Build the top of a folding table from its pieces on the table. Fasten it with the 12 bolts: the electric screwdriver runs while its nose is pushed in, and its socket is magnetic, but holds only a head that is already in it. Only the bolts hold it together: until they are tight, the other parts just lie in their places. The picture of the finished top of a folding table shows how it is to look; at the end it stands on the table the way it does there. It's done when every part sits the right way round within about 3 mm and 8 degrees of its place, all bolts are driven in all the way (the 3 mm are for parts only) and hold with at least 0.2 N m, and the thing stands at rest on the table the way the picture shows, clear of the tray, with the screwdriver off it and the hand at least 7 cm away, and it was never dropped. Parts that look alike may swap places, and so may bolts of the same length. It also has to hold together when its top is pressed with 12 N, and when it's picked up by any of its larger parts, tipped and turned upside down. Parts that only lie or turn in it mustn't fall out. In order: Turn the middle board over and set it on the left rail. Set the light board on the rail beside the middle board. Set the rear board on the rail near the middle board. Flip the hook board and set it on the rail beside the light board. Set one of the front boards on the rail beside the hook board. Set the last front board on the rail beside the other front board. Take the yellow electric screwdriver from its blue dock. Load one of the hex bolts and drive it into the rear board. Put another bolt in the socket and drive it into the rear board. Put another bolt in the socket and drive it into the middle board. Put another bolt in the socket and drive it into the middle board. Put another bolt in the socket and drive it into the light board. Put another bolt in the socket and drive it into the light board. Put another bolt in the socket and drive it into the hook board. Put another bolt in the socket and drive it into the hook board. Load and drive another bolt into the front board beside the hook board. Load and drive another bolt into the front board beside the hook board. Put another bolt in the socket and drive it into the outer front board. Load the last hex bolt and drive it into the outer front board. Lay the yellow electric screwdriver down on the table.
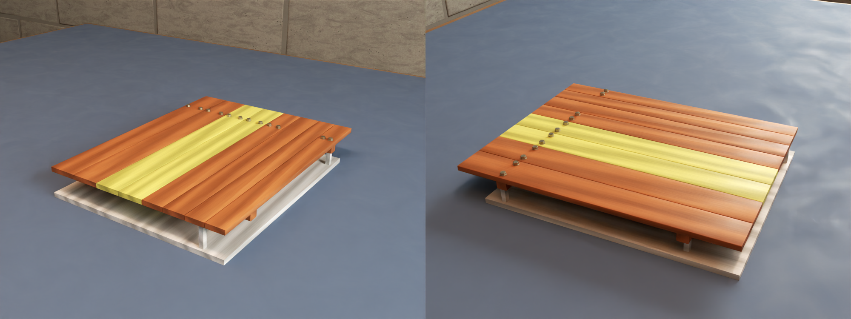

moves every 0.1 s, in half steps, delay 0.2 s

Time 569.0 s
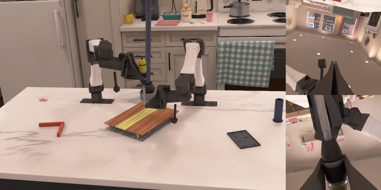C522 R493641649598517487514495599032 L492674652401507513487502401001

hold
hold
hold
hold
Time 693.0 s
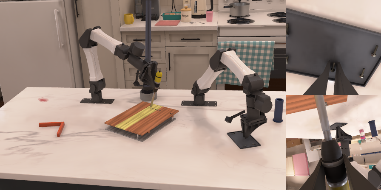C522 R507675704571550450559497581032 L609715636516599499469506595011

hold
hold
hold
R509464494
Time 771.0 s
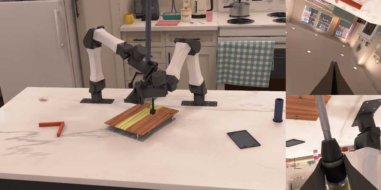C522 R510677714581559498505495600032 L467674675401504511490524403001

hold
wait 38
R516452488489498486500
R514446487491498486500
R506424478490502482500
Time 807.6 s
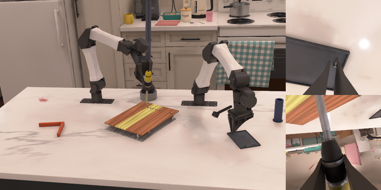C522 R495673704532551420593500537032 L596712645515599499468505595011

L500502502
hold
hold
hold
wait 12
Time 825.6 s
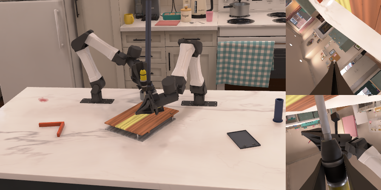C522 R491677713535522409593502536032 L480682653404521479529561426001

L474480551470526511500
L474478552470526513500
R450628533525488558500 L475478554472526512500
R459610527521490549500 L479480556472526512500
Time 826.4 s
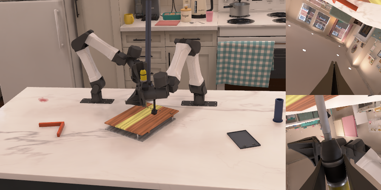C522 R492677714535522409593501536032 L468674674401505511491528404001

R497518503504496507500 L499494506
R505504503500496502500
R506500501500496500500
R504498499
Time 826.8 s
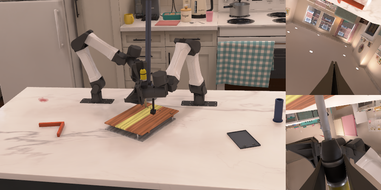C522 R491676713534521408594500535032 L467673676401503514487524404001

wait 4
R504498499498498498500
hold
R503498497500498498500
hold
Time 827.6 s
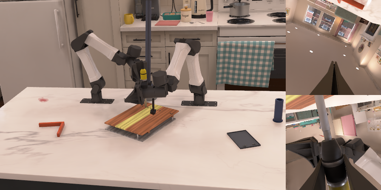C522 R492676714535521409593501536032 L467673676401503514487524404001

R503496497502500498500
R502494491506500499500
R507492484513500501500
R509492476519502504500
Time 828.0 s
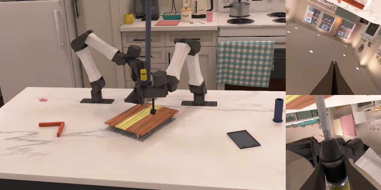C522 R491676713535522409593500536032 L467673676401503514487524404001

R512494469526502505500
R513496465530502506500
R514496462529502504500
R516494462529502502500
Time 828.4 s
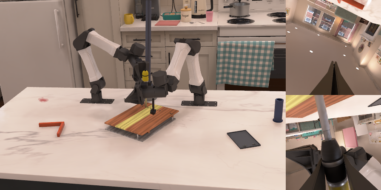C522 R493677709533537413593500536032 L467673676401503514487524404001

R518490461527504500500
R520486461522502499500
R522476467513502495500
R523464473502502489500
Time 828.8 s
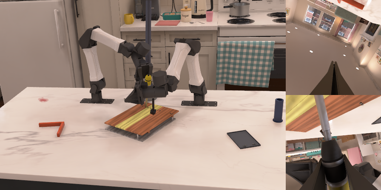C522 R495678703529557423594499535032 L467673676401503514487524404001

R524454477493502485500
R524448479488502482500
R520448479486504483500
hold
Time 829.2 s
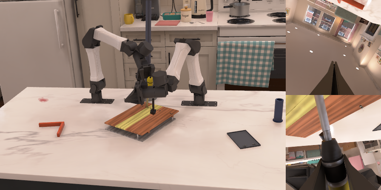C522 R496678701529563427594498535032 L467673676401503514487524404001

hold
R512460481
R515458483489502486500
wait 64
R513452485
R509444484487504486500
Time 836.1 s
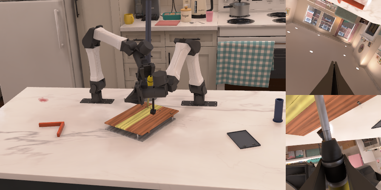C522 R497677700529562427594497535032 L467673676401503514487524404001

R493420475483510487500
R477396468475516487500
R458376458468524484500
R444372450464530483500
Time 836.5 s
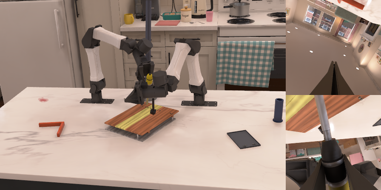C522 R495673699527560425595498532032 L467673676401503514487524404001

R433376447462534486500
R428382448463536489500
R429386444463536491500
R431390437466536493500
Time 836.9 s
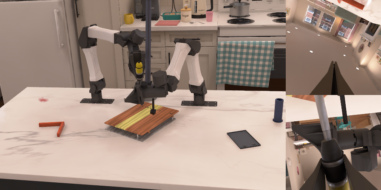C522 R483656692514546412599499515032 L467673676401503514487524404001

R436394432465536491500
R441402427463534491500
R455426432465530491500
R468454445472522492500
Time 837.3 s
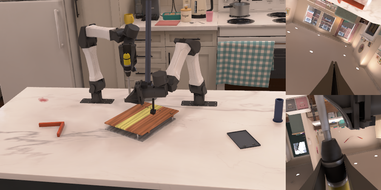C522 R470643680493531405600502494032 L467673676401503514487524404001

R480470463480514492500
R488478480
R496476491
R499472494488504490500
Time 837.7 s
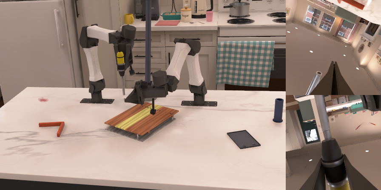C522 R465641672482522404598501482032 L467673676401503514487524404001

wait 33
L499496504
L496496509510500498500
L493496514523500495500
L493494516529502494500
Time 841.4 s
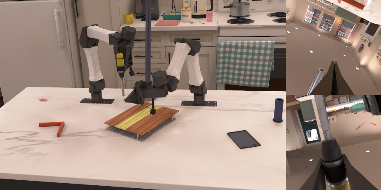C522 R465642672482522404598501482032 L467673676401503514487524404001

L496488511528502496500
L497484507518500498500
L497482507
L501482504
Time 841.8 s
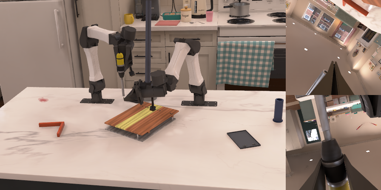C522 R465642672482522404598501482032 L466673678401504515488540409001

R499468494 L501482504500502502500
R499468494488504492500 L503482503
R497472497 L503482505
R495474495 L497482505495500503500
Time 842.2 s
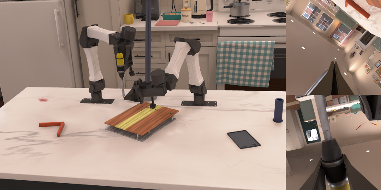C522 R465642672482522404598501482032 L467671679401505515489545411001

R497476495491502494500 L491484506
R495478497493502495500 L498486500495500505500
R500478498 L506486501
R498480498 L501484506
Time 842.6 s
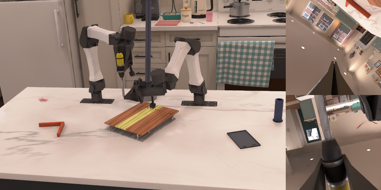C522 R465641671482521404598501481032 L466671679401505515489545411001

R495482497 L494482511495502505500
R500482498495502495500 L498482511
R500482498 L502480512493502506500
L502480508479504507500
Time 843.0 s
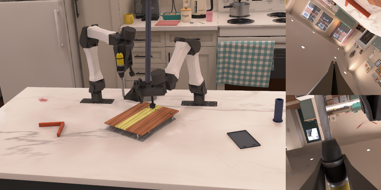C522 R465642671482521404598501481032 L466671679401504514489544411001

R497480495493502497500 L499480506463504510500
L499478504455502512500
L501478504455502512500
R497482497495504497500 L501478506461500510500
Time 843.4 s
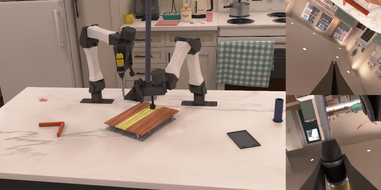C522 R465642671481521404598501481032 L466671679401504513489535407001

R497484497495508497500 L499476506467498509500
R495484495496512499500 L499474504471496508500
R493484497494514499500 L497474505473496510500
R493486497494516499500 L497472505482492510500
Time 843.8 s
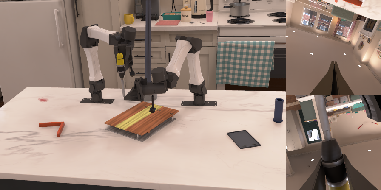C522 R465642672482522404598500481032 L467671679401504510491515401001

R492486500496520499500 L497472507490488510500
R491484498496522499500 L499470504494486509500
R489484498496522499500 L501468504494486509500
R490486500496522499500 L501468504494486509500
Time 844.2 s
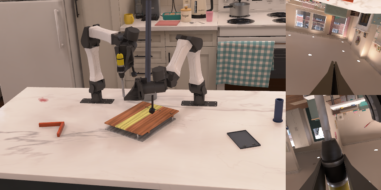C522 R465642672473521406596501473032 L466671678400503501499504400001

R488486501496524499500 L499468506494486509500
R488488501496524501500 L497468507494486509500
R488488501496522501500 L495468507494488509500
R489488498496512499500 L495472503493498508500
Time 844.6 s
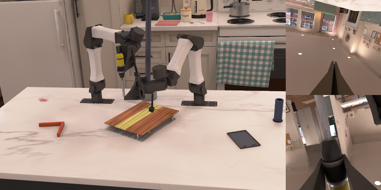C522 R465642672463521409593501463032 L467671678400503491510505401001

R491486498496500499500 L496478499493510506500
R496480499493496497500 L496486501495512503500
R493472497489500494500 L497498503498508500500
R491464498486504493500 L500506502502504500500
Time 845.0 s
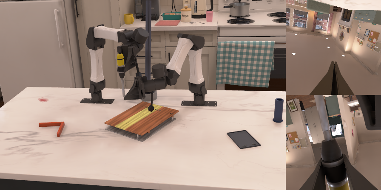C522 R464642671457522412590502456032 L467671678401503485515505401001

R489458498486506491500 L499512504505504497500
R487458499486506491500 L499514506
hold
hold
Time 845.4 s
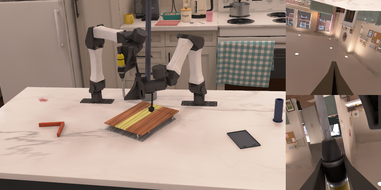C522 R464642671458521412591502458032 L467671678401503487513505401000

hold
hold
hold
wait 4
R492462500 L501508504502502498500
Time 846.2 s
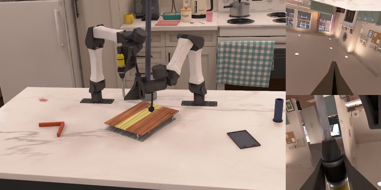C522 R464642671459521411591502458032 L467671678401503487513505401000

R494466499488504492500 L500502502500500500514
R491468498 L502502500500500500513
hold
hold
hold
